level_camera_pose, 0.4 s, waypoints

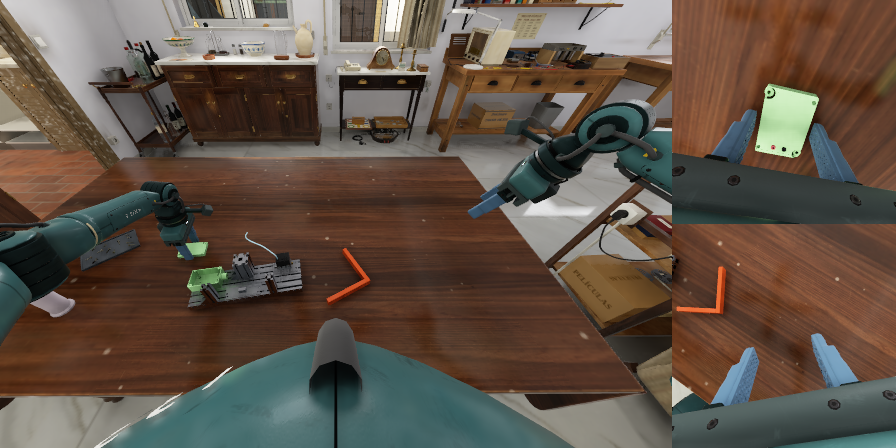R 315 311 370, -30 91 30, 70 0 71, 60. L -454 551 445, -7 100 -1, 18 0 -98, 60. Base. Head 0 45. Camera 570, 0 71 71, 100 0 0
R579578343470591530570500571060 L386638361493600499518500402060 B500500500 E500500

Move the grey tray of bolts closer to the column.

R579578343471591530571500571060 L403604352512599511544505411060
